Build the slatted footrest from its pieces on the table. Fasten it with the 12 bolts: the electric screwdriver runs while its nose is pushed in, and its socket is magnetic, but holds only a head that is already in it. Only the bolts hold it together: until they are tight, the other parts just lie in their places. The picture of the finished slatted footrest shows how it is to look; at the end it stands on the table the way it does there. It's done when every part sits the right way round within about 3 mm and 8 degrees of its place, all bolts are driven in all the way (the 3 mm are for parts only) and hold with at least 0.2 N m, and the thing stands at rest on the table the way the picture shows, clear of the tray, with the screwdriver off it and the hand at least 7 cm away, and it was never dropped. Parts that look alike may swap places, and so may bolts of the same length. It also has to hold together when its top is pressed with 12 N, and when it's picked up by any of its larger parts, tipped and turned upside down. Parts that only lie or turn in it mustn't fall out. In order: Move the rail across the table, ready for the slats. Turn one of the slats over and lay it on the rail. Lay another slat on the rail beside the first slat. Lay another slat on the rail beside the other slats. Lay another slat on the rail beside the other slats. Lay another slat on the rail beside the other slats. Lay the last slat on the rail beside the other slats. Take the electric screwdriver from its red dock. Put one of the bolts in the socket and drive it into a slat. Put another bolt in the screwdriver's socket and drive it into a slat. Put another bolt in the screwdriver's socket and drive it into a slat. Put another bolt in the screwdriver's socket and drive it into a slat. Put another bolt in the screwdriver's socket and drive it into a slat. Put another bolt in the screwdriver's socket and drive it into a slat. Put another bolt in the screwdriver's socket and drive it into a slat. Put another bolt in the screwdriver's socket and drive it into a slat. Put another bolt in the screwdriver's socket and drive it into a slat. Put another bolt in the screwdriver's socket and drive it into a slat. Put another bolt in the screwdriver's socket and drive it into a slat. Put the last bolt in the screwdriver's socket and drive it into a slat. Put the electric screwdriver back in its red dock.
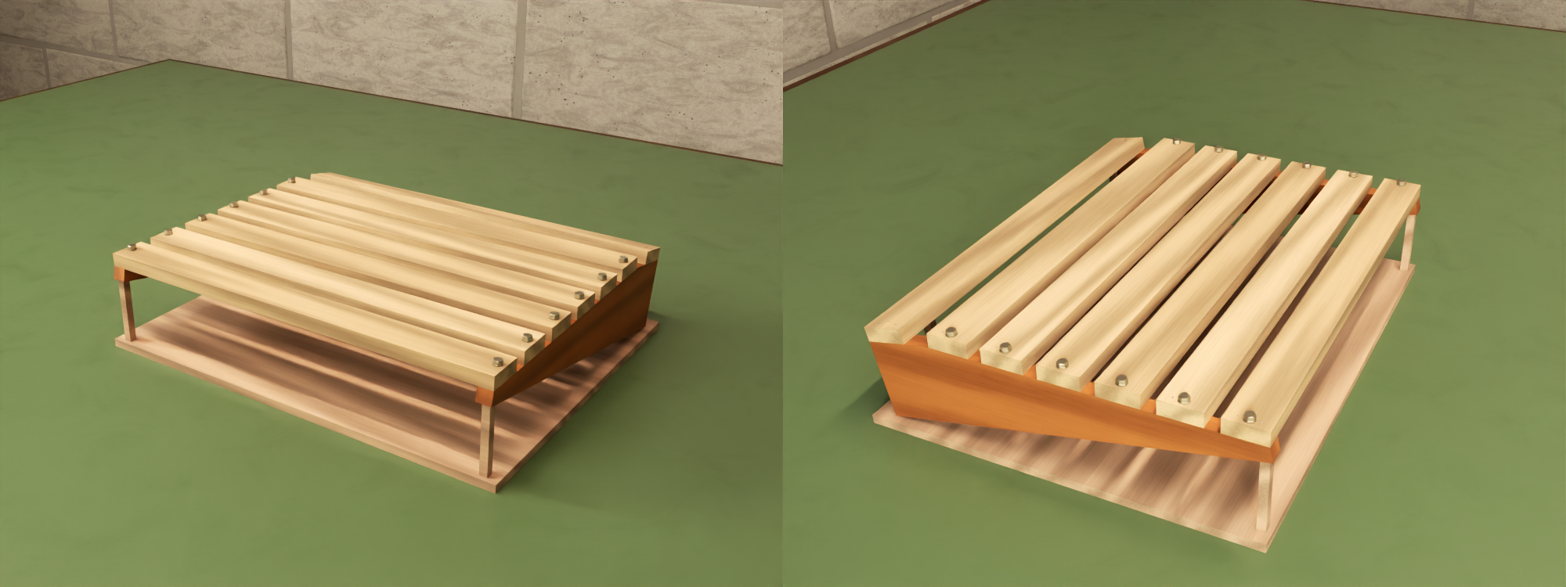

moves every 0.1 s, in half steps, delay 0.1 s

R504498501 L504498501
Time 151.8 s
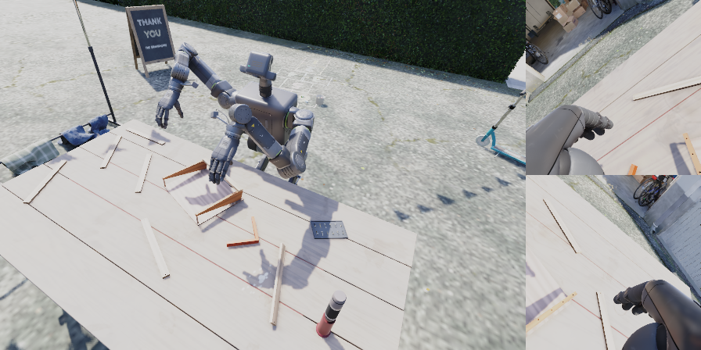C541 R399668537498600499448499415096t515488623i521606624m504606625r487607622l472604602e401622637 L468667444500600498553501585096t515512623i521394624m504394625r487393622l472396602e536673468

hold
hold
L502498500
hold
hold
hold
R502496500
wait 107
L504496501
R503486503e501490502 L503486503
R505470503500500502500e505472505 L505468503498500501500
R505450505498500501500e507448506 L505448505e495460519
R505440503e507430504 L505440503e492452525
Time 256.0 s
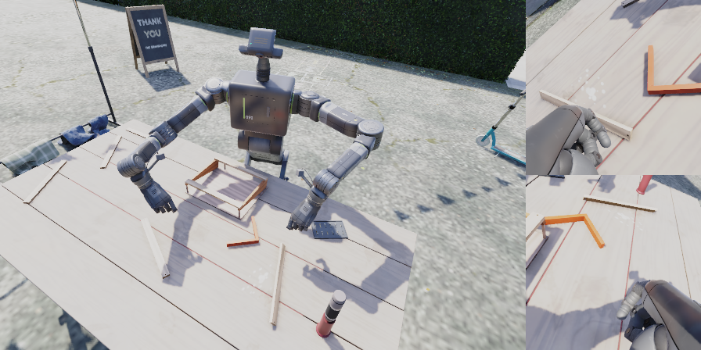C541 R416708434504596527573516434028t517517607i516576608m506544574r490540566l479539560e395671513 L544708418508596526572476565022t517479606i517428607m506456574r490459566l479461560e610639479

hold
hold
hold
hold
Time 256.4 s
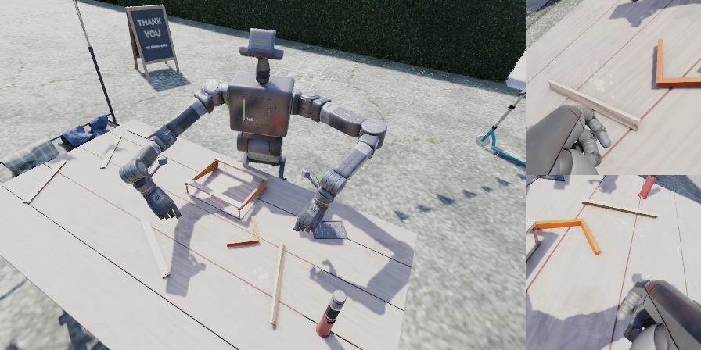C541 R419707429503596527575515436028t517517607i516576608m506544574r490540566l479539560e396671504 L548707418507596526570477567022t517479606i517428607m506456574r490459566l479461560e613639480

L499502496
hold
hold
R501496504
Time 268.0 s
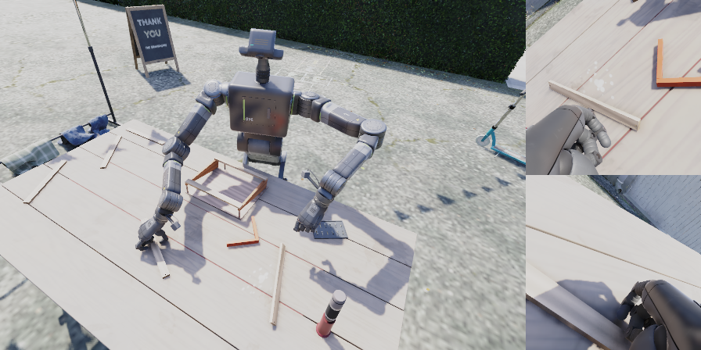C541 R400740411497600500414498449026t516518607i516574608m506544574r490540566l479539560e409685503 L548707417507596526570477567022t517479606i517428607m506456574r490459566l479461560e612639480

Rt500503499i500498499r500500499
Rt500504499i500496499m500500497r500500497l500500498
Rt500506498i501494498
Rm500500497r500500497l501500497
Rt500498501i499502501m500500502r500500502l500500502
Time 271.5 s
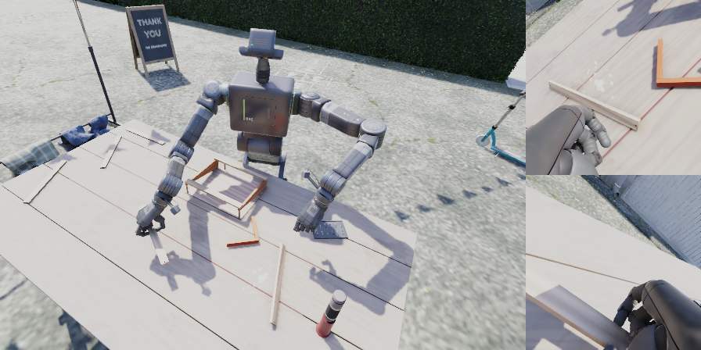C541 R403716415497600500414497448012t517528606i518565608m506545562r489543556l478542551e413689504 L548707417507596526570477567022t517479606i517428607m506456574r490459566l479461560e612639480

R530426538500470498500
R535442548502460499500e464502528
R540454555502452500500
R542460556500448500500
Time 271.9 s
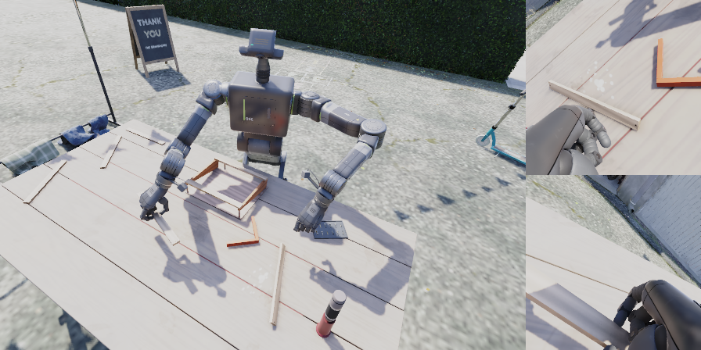C541 R409703421498600499425498434012t517528606i518565608m506545562r489543556l478542551e409689507 L548707417507596526570477567022t517479606i517428607m506456574r490459566l479461560e612639480

R546464557500444498500
R546468557502444499500
R544470554502448499500
R540470547500454498500
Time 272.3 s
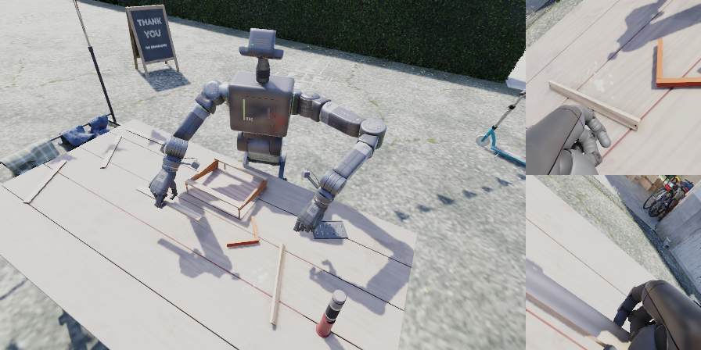C541 R418696432498600499454498411012t517528606i518565608m506545562r489543556l478542551e402691515 L548707417507596526570477567022t517479606i517428607m506456574r490459566l479461560e612639480

R531476539500464498500
R522482528500474498500
R510488517500486498500
R504494507
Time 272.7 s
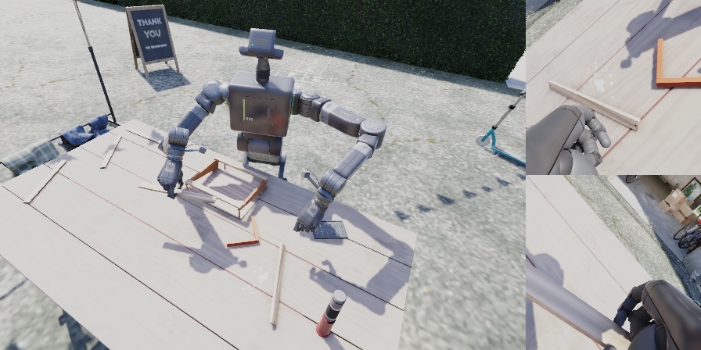C541 R424691440499600498479498402012t517528606i518565608m506545562r489543556l478542551e398691519 L548707417507596526570477567022t517479606i517428607m506456574r490459566l479461560e612639480

hold
hold
hold
hold
B495501493
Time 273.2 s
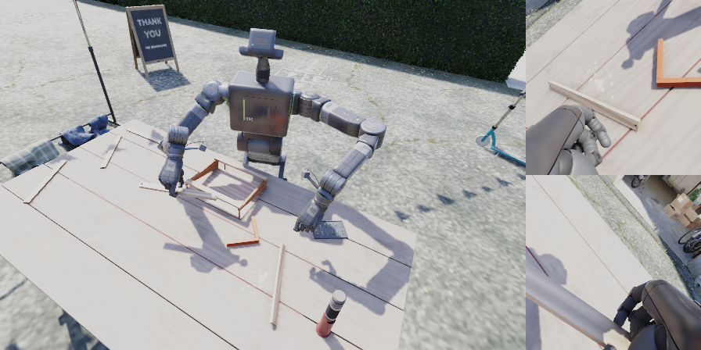C541 R425691440499600499480498402012t517528606i518565608m506545562r489543556l478542551e398691519 L548707417507596526570477567022t517479606i517428607m506456574r490459566l479461560e612639480

B483503479
B469505461
B458507447
B450509437
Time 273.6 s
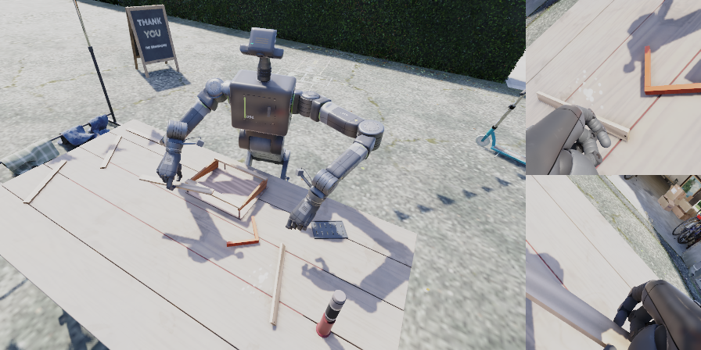C541 R417691459499600499471499404012t517528606i518565608m506545562r489543556l478542551e399691540 L538707424510596525577477560022t517479606i517428607m506456574r490459566l479461560e609639480

B446511431
B447511431
B453509439
B461507450
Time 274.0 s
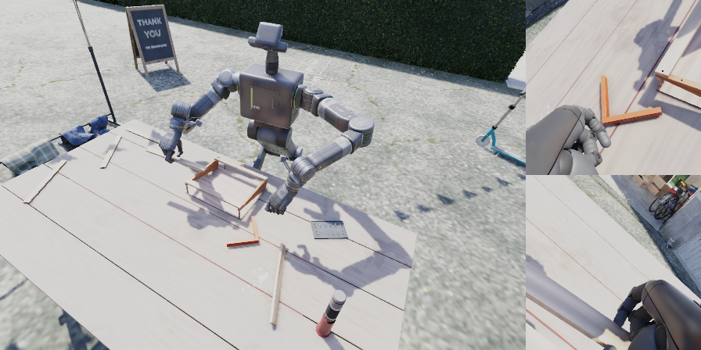C541 R409691499499600499453498412012t517528606i518565608m506545562r489543556l478542551e406691581 L520707441515596522587477544022t517479606i517428607m506456574r490459566l479461560e600639482

B473505465
B487503483
R495502495502500500500
hold
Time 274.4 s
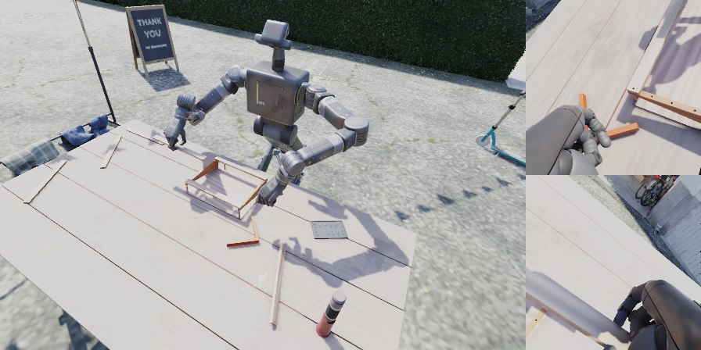C541 R408691512498600498447498415012t517528606i518565608m506545562r489543556l478542551e411691594 L516707448516596521590477538022t517479606i517428607m506456574r490459566l479461560e597639483

hold
hold
hold
R503496505
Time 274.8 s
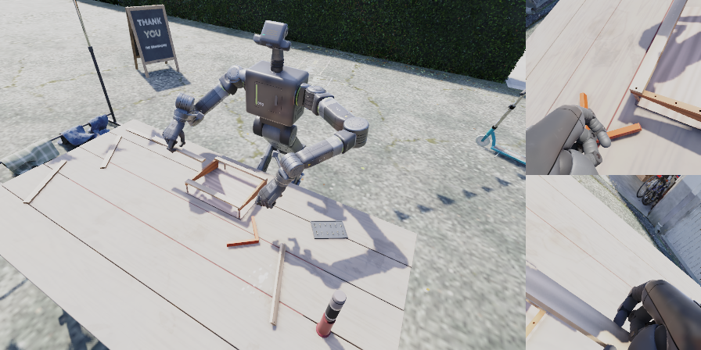C541 R408691511498600499447498415012t517528606i518565608m506545562r489543556l478542551e411690594 L515707447516596522589477538022t517479606i517428607m506456574r490459566l479461560e597639483

hold
hold
hold
hold
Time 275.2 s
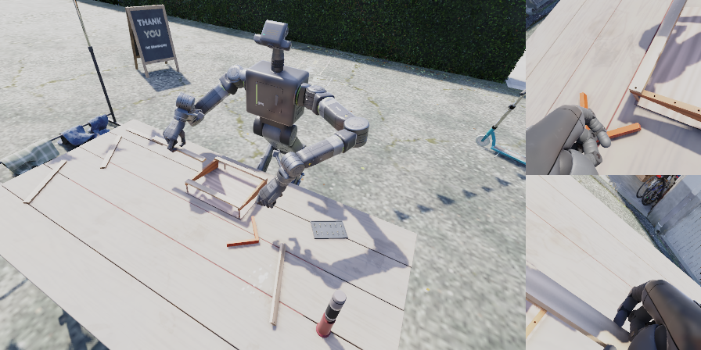C541 R408691511498600499447499415012t517528606i518565608m506545562r489543556l478542551e411691594 L515708447516596522589477538022t517479606i517428607m506456574r490459566l479461560e597639483

Rt500505498
hold
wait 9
Le500510500
Le504526501
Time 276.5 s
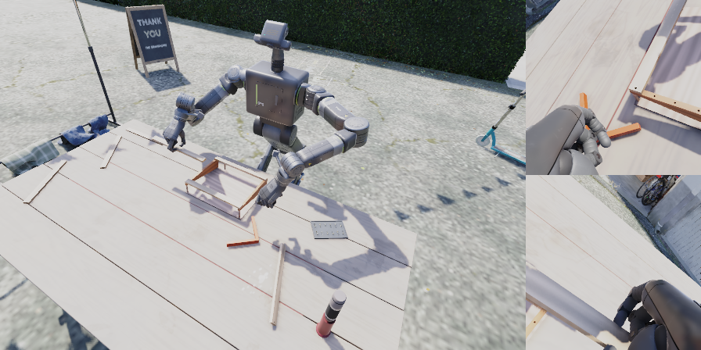C541 R408691511498600499447499415012t517528607i518565608m506545562r489543556l478542551e411690594 L515707447516596522589477538022t517479606i517428607m506456574r490459566l479461560e597640483

Le503536503
Le503540503
Le501536504
Le499540504
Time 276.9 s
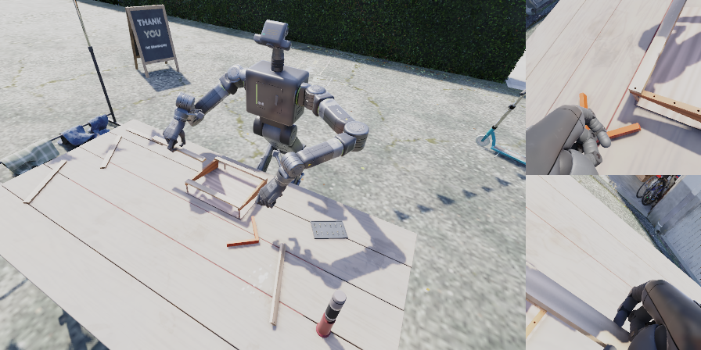C541 R408691511498600499447498415012t517528607i518565608m506545562r489543556l478542551e411691594 L515707447516596522589477538022t517479606i517428607m506456574r490459566l479461560e598647483

Le499538504
Le497532503
hold
hold
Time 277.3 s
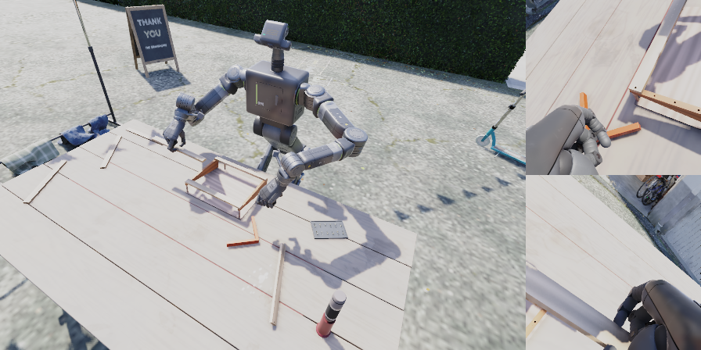C541 R408691511498600499447499415012t517528607i518565608m506545562r489543556l478542551e411690594 L515707447516596522589477538022t517479606i517428607m506456574r490459566l479461560e598653484

hold
hold
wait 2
Lt500502500i500498500
R503496497499502496500 L495494503504496501500t499504500i499496500
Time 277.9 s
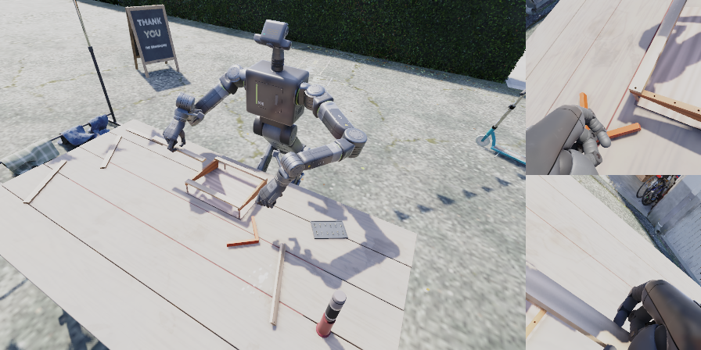C541 R408691511498600499447499415012t517528607i518565608m506545562r489543556l478542551e411690594 L515707447516596522589477538022t517479606i517428607m506456574r490459566l479461560e598653484

R507494489499504489500 L489492503507492504500
R516490479497508479500 L478488505517484506500t500502500
R522484468497512470500 L471484509524476510500i500499500
R530482456496518460500 L458478510532468512500
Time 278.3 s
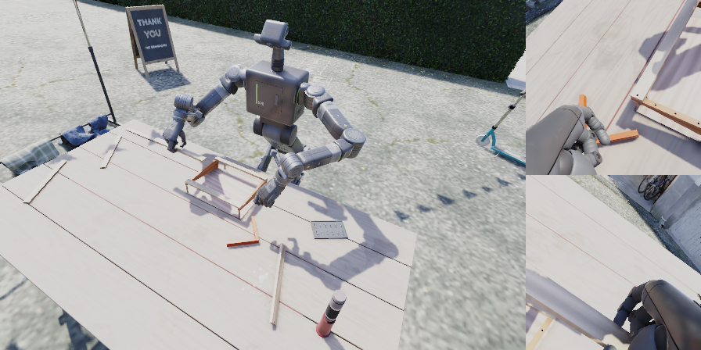C541 R411690507511599498443505418012t517528607i518565608m506545562r489543556l478542551e413690589 L511706448509594533586476545027t516482606i516424607m506456574r490459566l479461560e595654483

R535482449495520453500 L451476513538464514500
R538482448494520451500 L447474514542460515500
R538480448494520451500 L449476514541460517500
R538480448494522451500 L449474516541460517500
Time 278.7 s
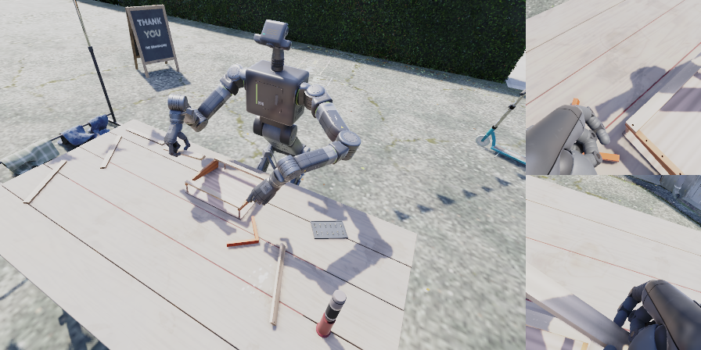C541 R418687497538592492437520425012t517528607i518565608m506545562r489543556l478542551e418690580 L502701450491583555577470557027t516482606i516424607m506456574r490459566l479461560e591655482

R538484448494522449500 L449476516541460517500
R540484448494522449500e527502466 L447474515541458517500
R541482451494522449500e514498479 L445476515541458517500
R541482452494522451500e503496488 L446476517541460517500
